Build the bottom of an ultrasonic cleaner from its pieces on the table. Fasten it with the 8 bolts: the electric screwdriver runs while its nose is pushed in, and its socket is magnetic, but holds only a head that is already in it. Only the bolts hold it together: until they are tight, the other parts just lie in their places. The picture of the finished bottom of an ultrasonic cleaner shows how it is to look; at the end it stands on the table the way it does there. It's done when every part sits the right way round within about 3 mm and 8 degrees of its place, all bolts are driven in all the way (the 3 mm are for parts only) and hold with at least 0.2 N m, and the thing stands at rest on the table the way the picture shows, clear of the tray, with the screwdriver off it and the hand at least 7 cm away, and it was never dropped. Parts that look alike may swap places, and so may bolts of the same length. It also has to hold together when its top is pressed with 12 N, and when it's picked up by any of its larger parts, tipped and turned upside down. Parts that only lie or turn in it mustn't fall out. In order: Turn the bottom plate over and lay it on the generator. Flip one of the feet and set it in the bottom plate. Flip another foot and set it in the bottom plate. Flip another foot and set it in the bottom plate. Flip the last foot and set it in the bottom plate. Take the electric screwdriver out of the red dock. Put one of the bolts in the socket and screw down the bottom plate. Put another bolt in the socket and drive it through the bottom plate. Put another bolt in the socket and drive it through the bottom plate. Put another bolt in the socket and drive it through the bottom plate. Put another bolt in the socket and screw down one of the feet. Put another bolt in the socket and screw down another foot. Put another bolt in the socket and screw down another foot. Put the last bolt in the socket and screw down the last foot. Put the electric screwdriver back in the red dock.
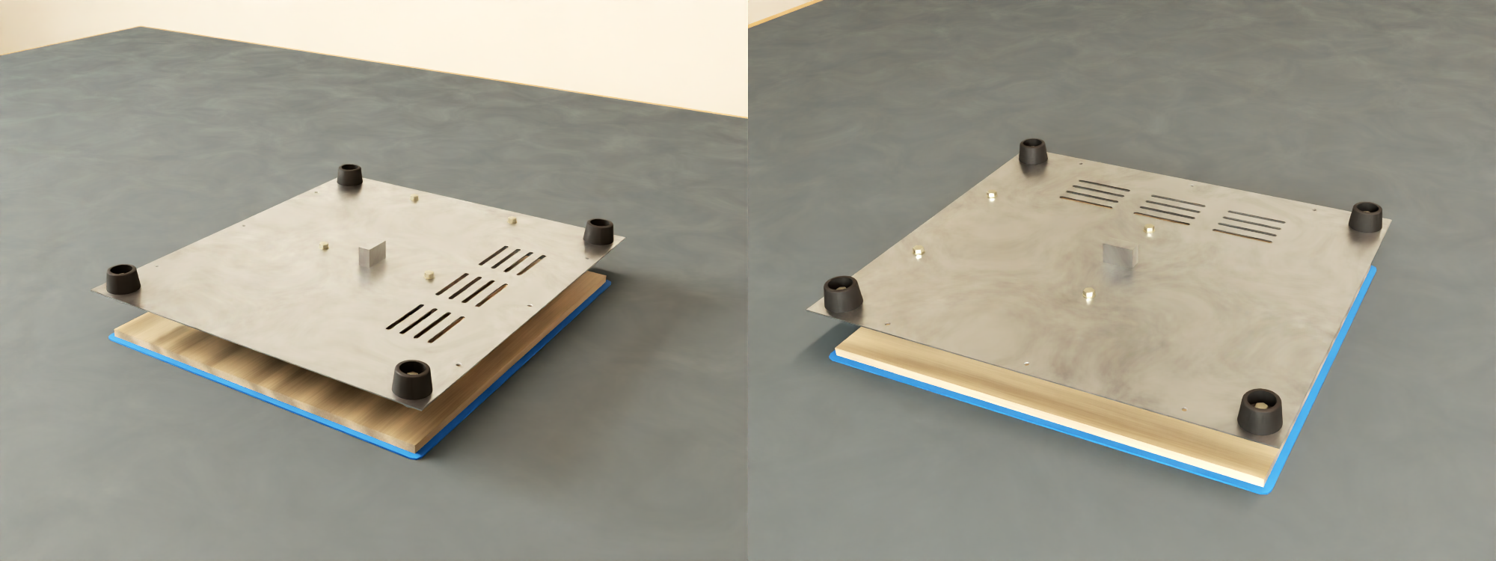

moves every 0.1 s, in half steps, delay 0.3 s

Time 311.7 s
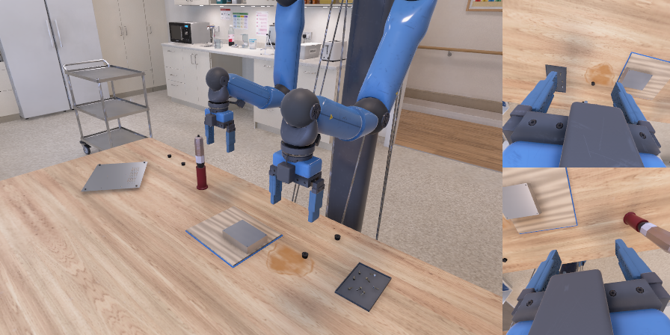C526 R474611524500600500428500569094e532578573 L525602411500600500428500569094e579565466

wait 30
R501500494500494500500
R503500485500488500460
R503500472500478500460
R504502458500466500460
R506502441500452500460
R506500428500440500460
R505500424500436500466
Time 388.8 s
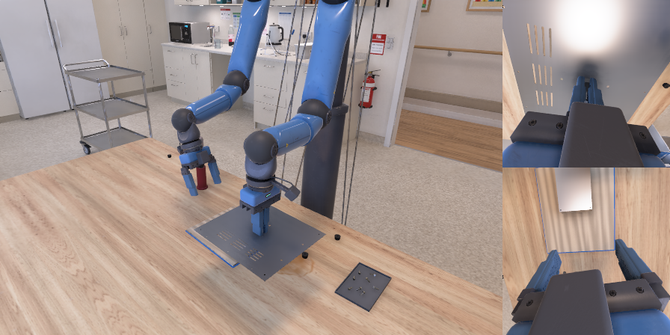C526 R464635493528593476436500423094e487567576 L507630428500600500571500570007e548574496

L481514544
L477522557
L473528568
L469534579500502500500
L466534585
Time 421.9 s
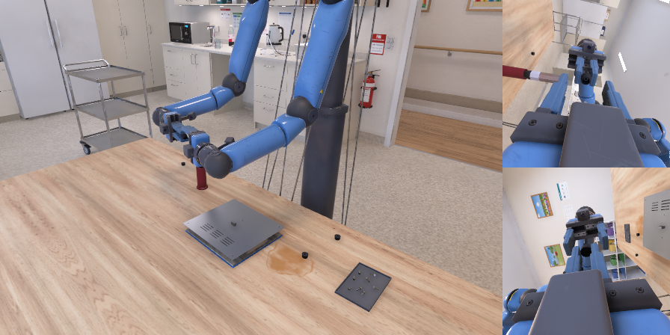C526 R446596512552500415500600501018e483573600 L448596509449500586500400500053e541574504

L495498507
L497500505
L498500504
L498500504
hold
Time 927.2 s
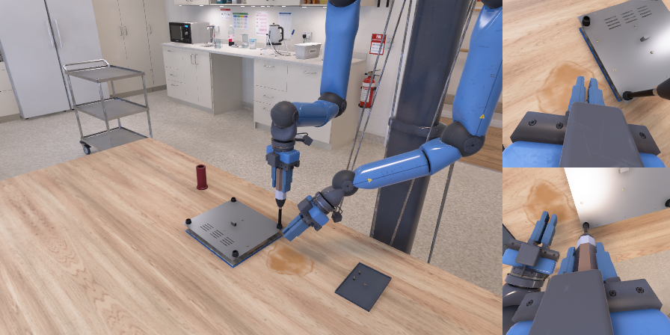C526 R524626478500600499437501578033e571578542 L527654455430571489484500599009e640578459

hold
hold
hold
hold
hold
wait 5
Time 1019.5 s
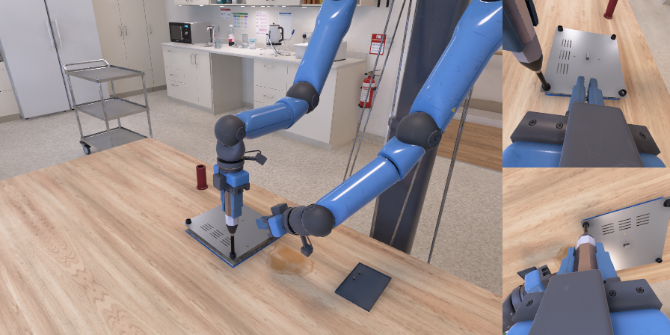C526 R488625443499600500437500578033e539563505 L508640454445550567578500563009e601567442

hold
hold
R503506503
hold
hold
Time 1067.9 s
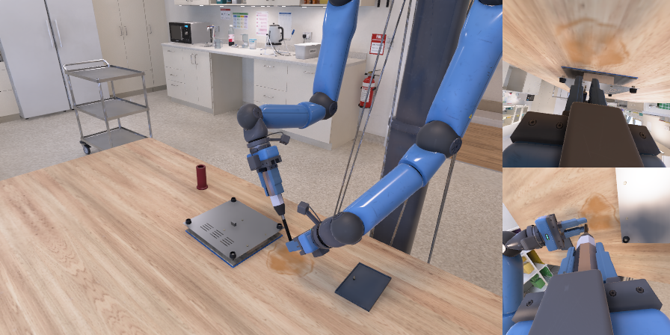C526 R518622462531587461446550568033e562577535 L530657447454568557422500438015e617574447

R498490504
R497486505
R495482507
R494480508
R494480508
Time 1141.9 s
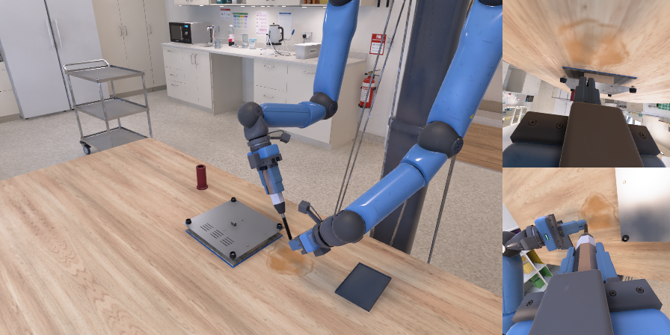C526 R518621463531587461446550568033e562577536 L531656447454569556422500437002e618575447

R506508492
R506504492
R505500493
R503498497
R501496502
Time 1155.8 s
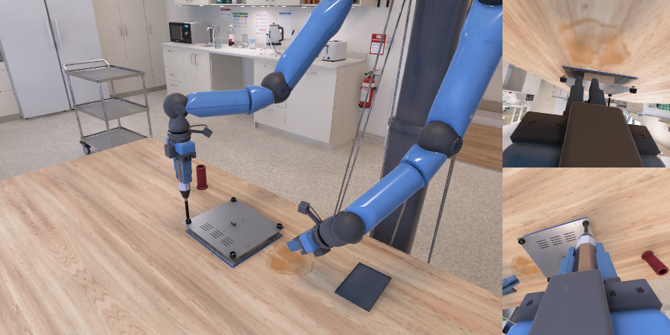C526 R448622485500600499438501578033e521558519 L531656447455568557422501437014e618575447

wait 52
R502498499
hold
hold
R501498502
hold
hold
hold
R502498499
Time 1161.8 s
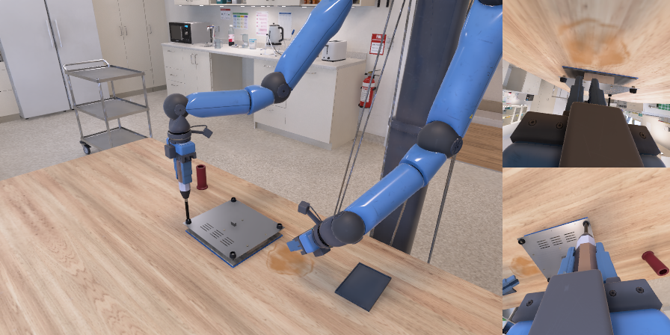C526 R448623485500600499438501578033e521558519 L531656447455568557422501437014e618575447

hold
R501500502
hold
hold
R500496500
hold
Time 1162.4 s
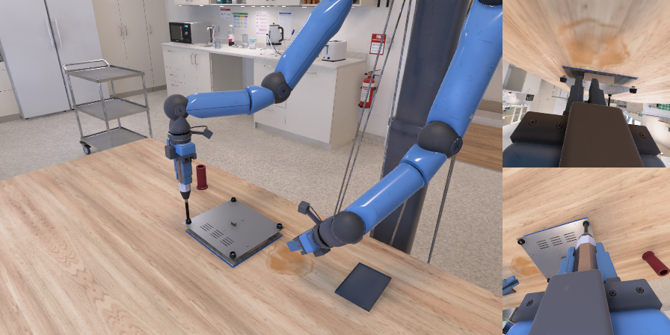C526 R449623485500600499438501578033e521558519 L531656447455568557422501437014e618575447

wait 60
R500498497
hold
R500498497
R500498497
hold
R500496500
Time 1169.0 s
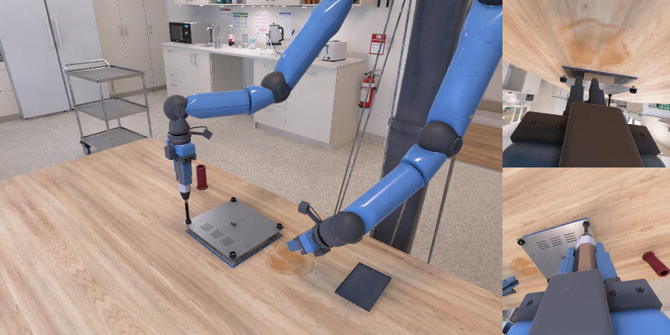C526 R448624484500600499438501578033e520558519 L531656447455568557422501437014e618575447

R498498501
hold
hold
hold
hold
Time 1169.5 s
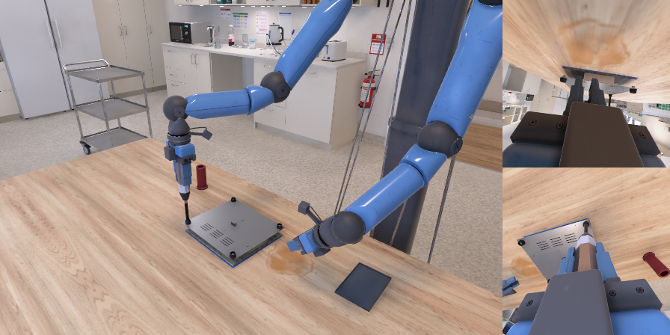C526 R448624484500600499438501578033e520558519 L531656447455568557422501437014e618575447

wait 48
R503498500
R503500500
R502502499
R502504499
R501506502
R501510502500500500500
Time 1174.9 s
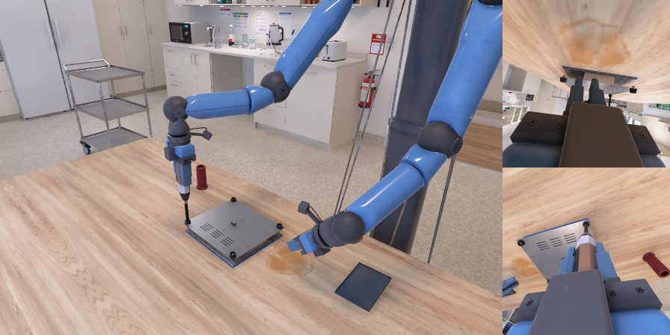C526 R448624484500600499438501578033e520558519 L531656447454568557422501437014e618574447

R501510502
R503508500
hold
R503508503
hold
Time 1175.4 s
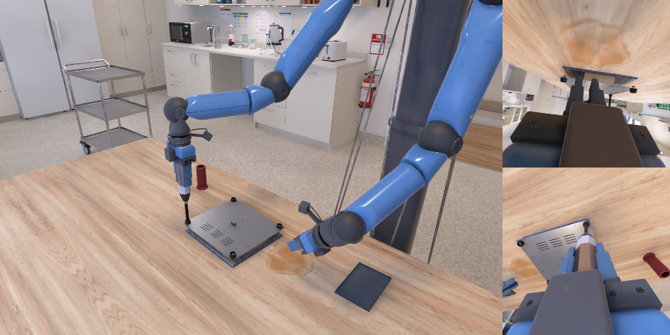C526 R448625484500600499438501578033e520558519 L531656447454568557422501437014e618574447

R503506503
hold
hold
R501506502
R498506501
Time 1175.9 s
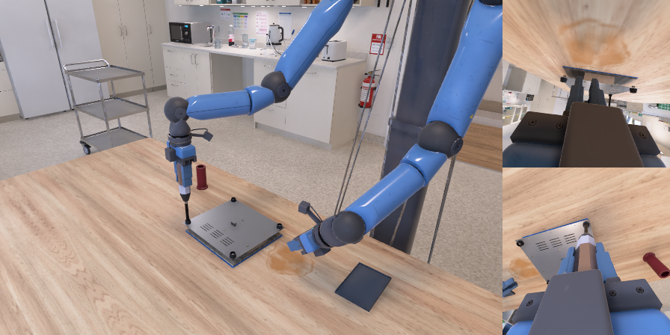C526 R448625484500600499438500578033e520558519 L531656447454568557422501437014e618575447

hold
R500506500
hold
hold
hold
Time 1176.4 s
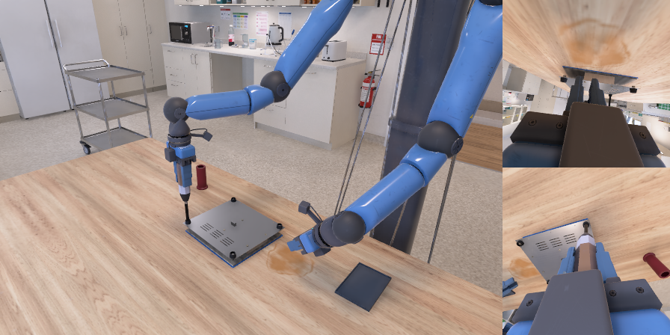C526 R448625484500600499438501578033e520557519 L531656447454568557422501437014e618575447

R503506500
hold
hold
R500506500
hold
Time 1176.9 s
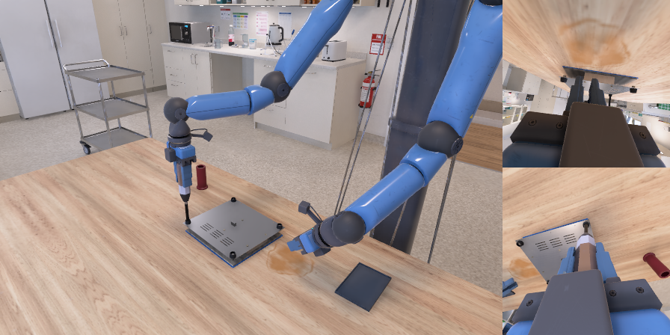C526 R448625484500600500438500578033e520558519 L531656447454568557422501437014e618575447

R501506502
hold
hold
hold
hold
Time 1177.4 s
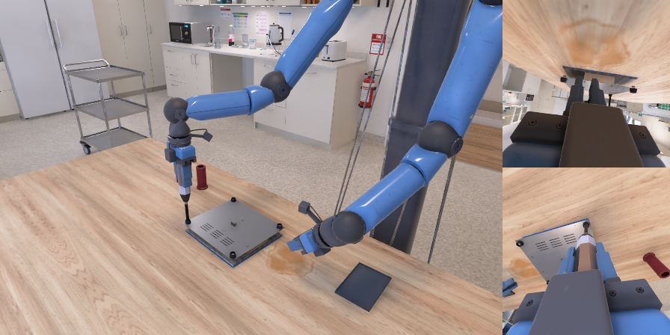C526 R448625484500600500438500578033e520557519 L531656447454568557422501437014e618575447

hold
hold
hold
hold
hold
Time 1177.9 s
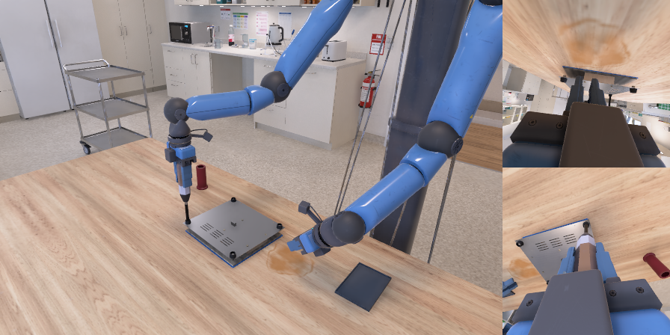C526 R448626484500600500438500578033e520558519 L531656447454568557422501437014e618575447

hold
hold
hold
hold
hold
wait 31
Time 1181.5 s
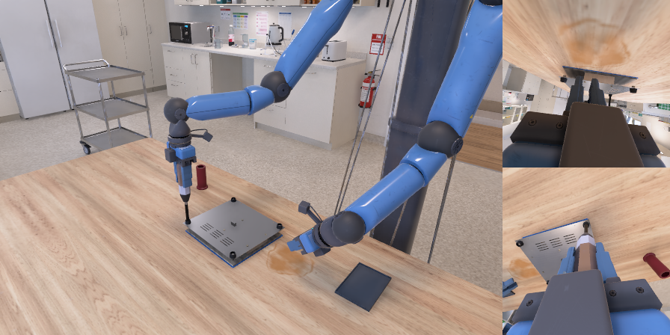C526 R448626484500600500438500578033e520558519 L531656447454568557422501437014e618575447

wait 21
R503506500
hold
hold
hold
R501506502
hold
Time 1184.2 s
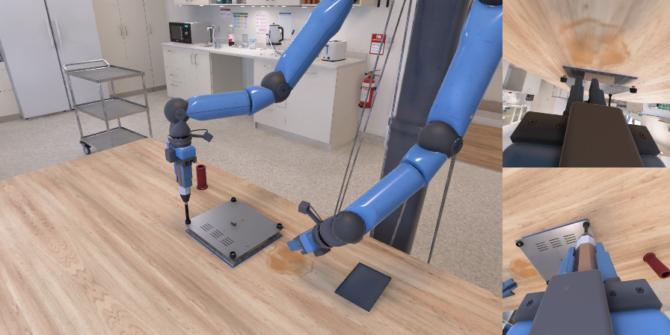C526 R448626484500600500438500578033e520558519 L531656447454568557422501437014e618575447

R501506502
hold
hold
R503506500
hold
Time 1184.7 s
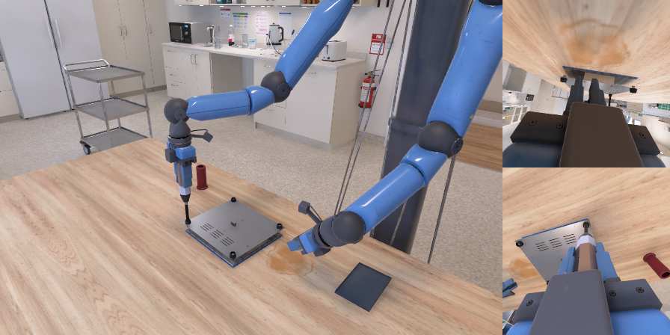C526 R448626484500600500438500578033e520558519 L531656447454568557422501437014e618575447

R503508500
hold
hold
hold
hold
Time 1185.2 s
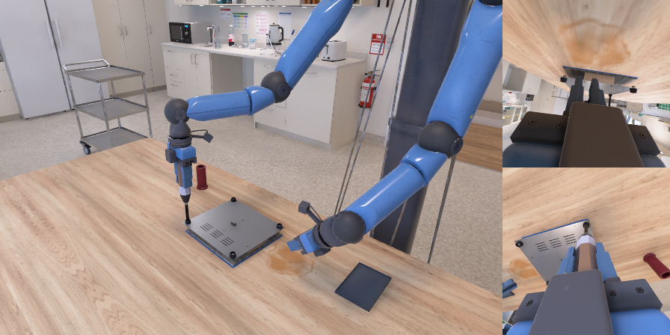C526 R448626484500600500438500578033e520558519 L531656447454568557422501437014e618575447

hold
hold
hold
hold
hold
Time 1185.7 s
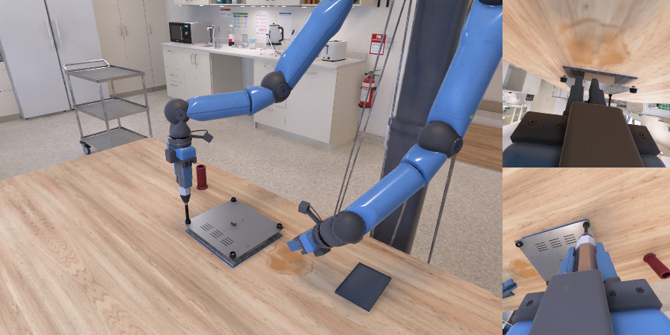C526 R448626484500600500438500578033e520558519 L531656447454568557422501437014e618575447

R501508502
hold
hold
hold
hold
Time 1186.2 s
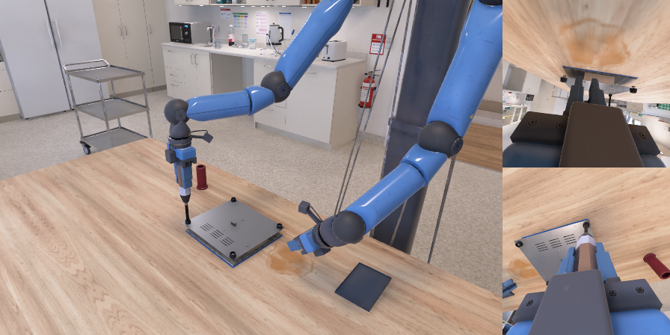C526 R448626484500600500438500578033e520558519 L531656447454568557422501437014e618575447

hold
hold
R501508502
hold
hold
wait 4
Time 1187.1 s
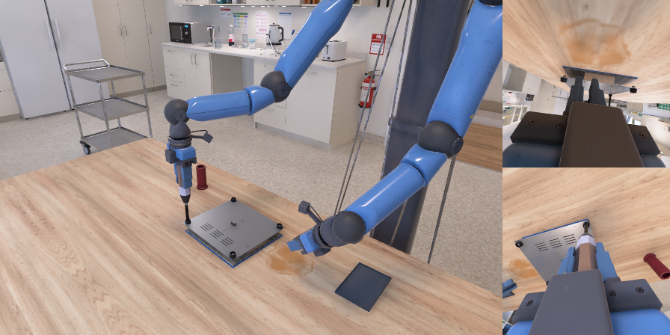C526 R448626484500600500438500578033e520558519 L531656447454568557422501437014e618575447

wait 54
R502506499
R502504499
R501500502
R501494502
R501490502
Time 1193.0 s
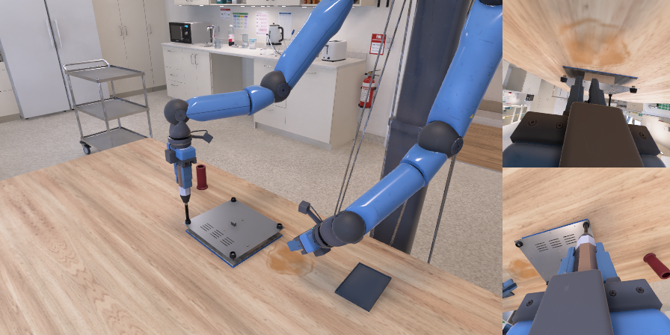C526 R448626484500600500438500578033e520557518 L531656447454568557422501437014e618575447

R501482502
R500472503
R500468510
R502470524
R503472542
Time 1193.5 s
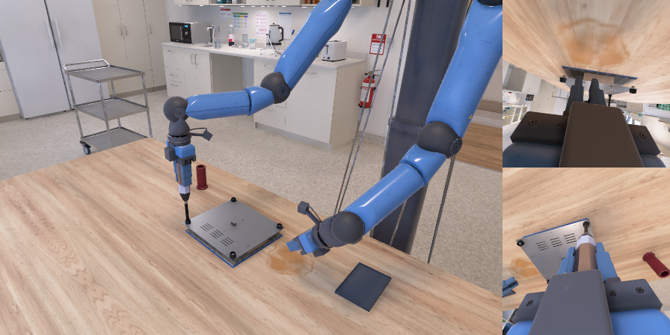C526 R448624484500600499438501578033e521558519 L531656447455568557422501437014e618575447

R502474563
R501474580
R504478587
R505480589
R505482589
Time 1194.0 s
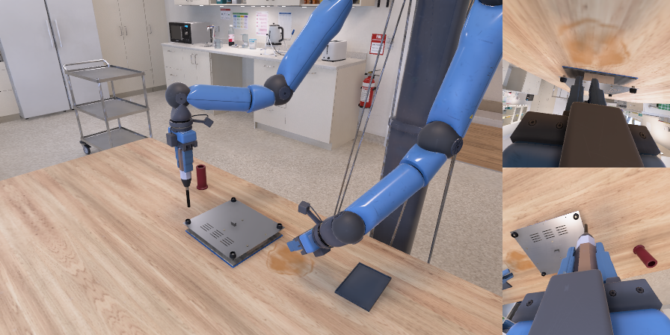C526 R448616498500600499438501578033e524562526 L531656447455568557422501437014e618575447

R505482591
R502480597
R501480600
R502482597
R505484591
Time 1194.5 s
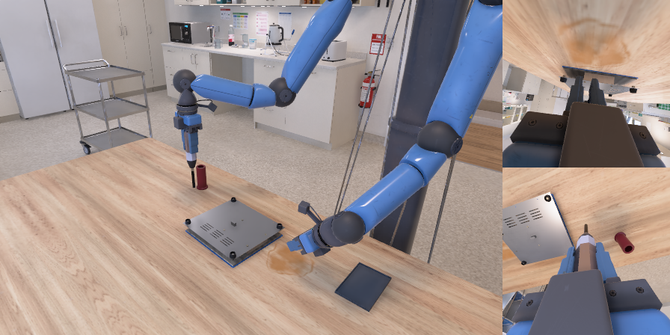C526 R449612521500600499438501578033e527565534 L531656447454568557422501437014e618575447

R506486586
R505488579
R501490564
R499492550
R500496538
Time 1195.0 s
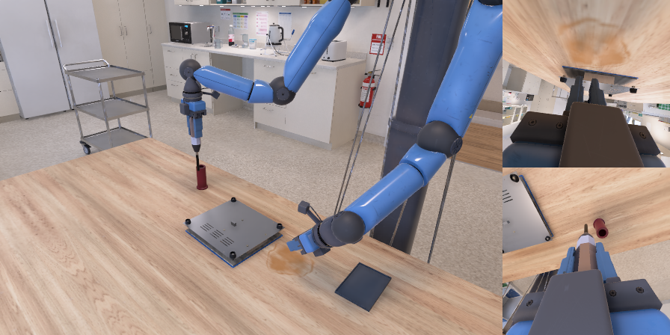C526 R450608549500600499438501578033e528566545 L531656447455568557422501437014e618575447

R500498528
R501498517
R502496509
hold
R501496502
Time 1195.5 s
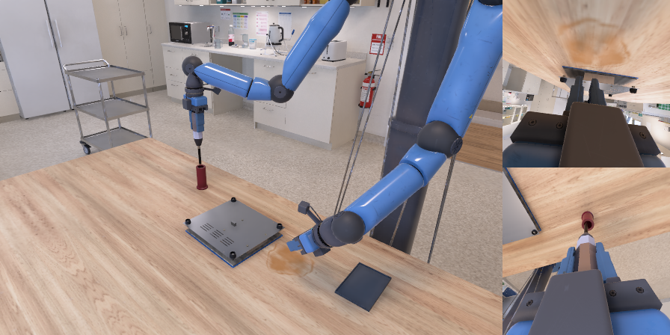C526 R450607558501600499438501578033e527566549 L531656447455568557422501437014e618575447

hold
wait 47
R501500502
R501504502
R500506503
R501506502
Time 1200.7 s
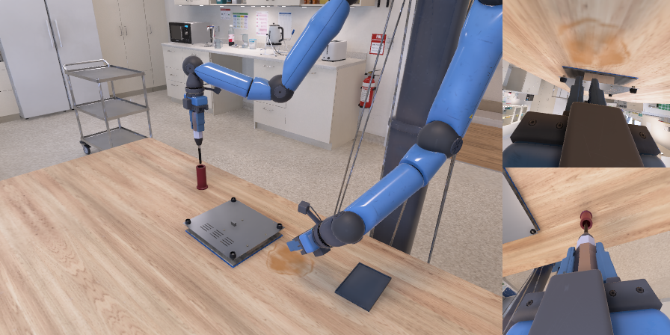C526 R450607559500600499438501578033e527566549 L531656447455568557422501437014e618575447

R501506502
R502508499
R502508499
R502506499
R502506499
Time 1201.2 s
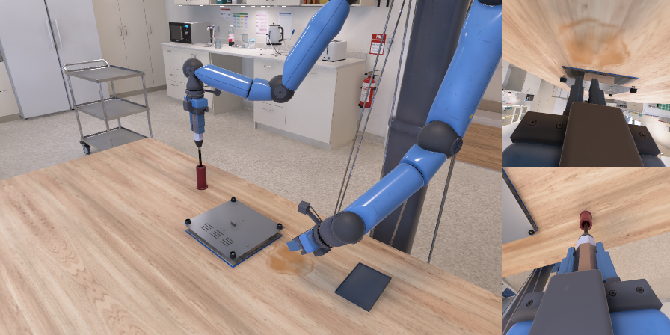C526 R450610560500600499438501578033e527566549 L531656447455568557422501437014e618575447

R502508499
R502510499
R503508500
R503506500
R500506500
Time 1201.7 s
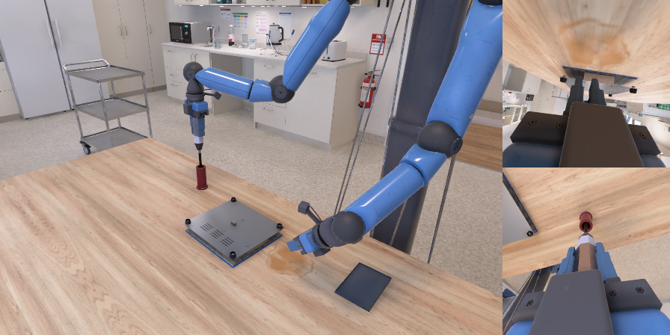C526 R450613559500600500438501578033e528566549 L531656447455568557422501437014e618575447

R500508500
R500508500
R500508500
R500506500
R502506499
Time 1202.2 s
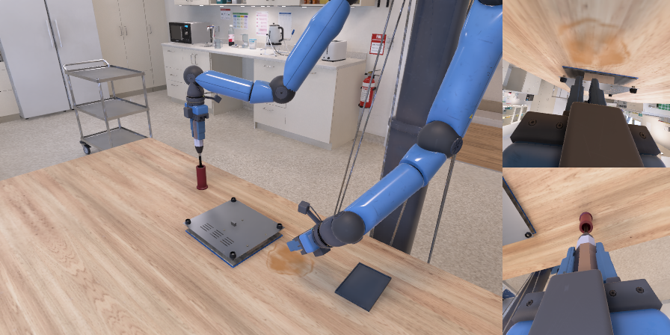C526 R450616559500600500438501578033e528567549 L531656447455568557422501437014e618575447

R504508499
R504508499
R503508500
R500506500
R500506500
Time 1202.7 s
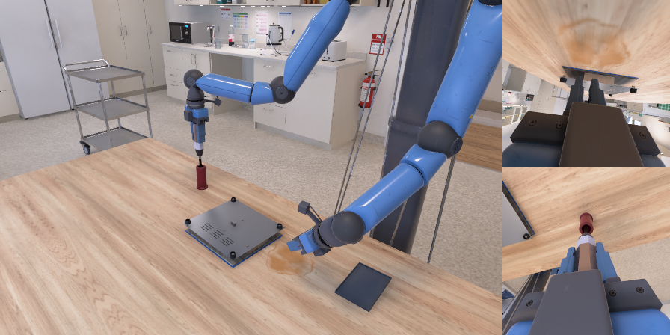C526 R450619559500600500438501578033e529567549 L531656447455568557422501437014e618575447

R500506500
R501508502
R501508502
R502508499
R502506499
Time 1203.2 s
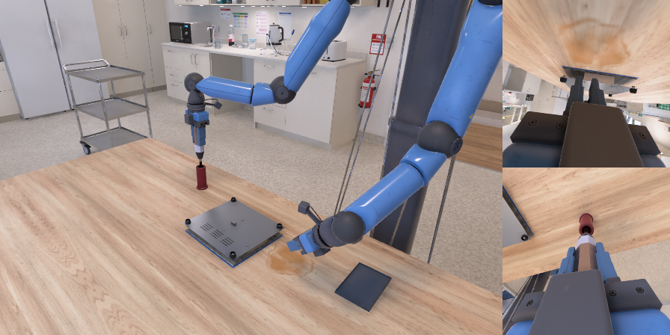C526 R450622559501600499438501578033e529567549 L531656447455568557422501437014e618575447

R500506500
R500506500
R501506502
R503506500
R503508500
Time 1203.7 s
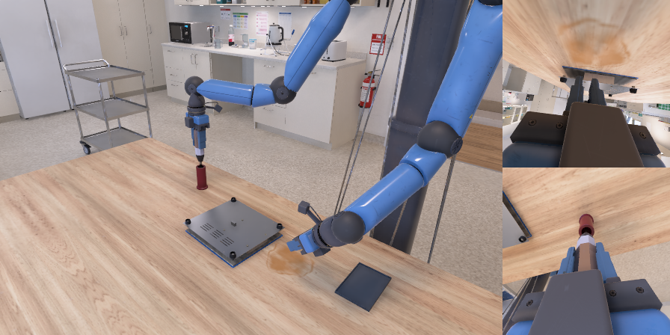C526 R450626559501600500438501578033e529567549 L531656447455568557422501437014e618575447

R500508500
R500508500
R499508498
R502508499
R502508499
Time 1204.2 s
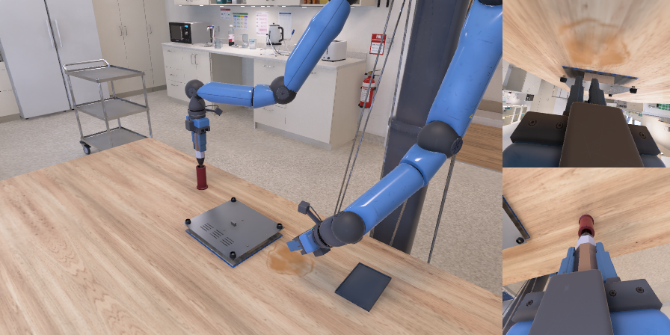C526 R450628559501600499438501578033e529567549 L531656447455568557422501437014e618575447

R500508500
R500506500
R501506502
R503506500
R503504500
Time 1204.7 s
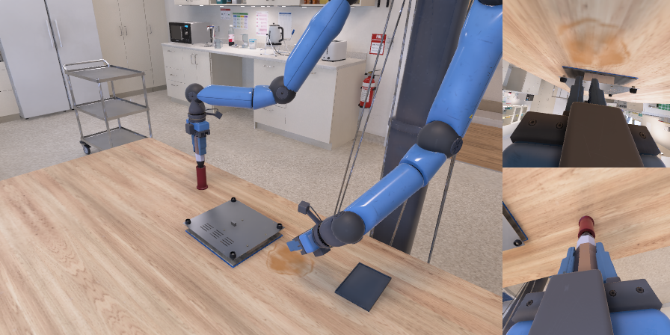C526 R450632559500600500438501578033e529567549 L531656447455568557422501437014e618575447

R502502499
hold
hold
hold
hold
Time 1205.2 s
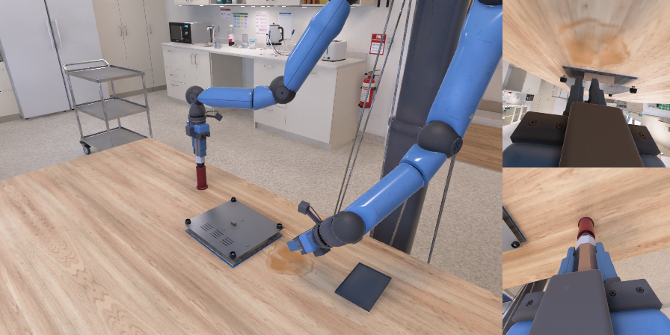C526 R450634559500600500438500578033e529567549 L531656447454568557422501437014e618574447

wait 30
R503502500499500498540
R503502500499500498540
R502502499500500500540
R502502499500500500540
R500500500500500500534
hold
hold
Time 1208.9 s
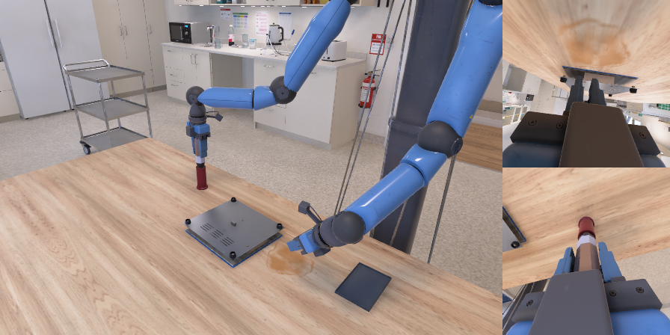C526 R450634559500600500438500578049e529567549 L531656447454568557422501437014e618575447

hold
R498498501
R495494497
R488488492
R478480482
